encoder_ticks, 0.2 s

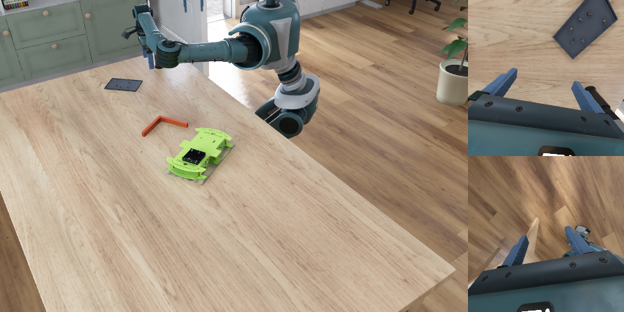R joints 118 43 -121 68 -68 88 78, 556 -350 153, 1 0 -100, -86 -51 -1, 74. L joints 98 47 -85 93 -84 101 88, 490 243 141, -1 0 -100, 67 -74 -1, 110. Torso joints 246. Base. Camera -513 1783 1017, 29 -73 -61, -93 -37 0
3392,2539,671,2819,1279,3045,2933,74,3162,2583,1076,3101,1095,3193,3053,110,246,0,0,2048

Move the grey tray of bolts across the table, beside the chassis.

3392,2539,671,2820,1279,3046,2933,74,3133,2536,1067,2988,1057,3160,2875,110,247,0,0,2048
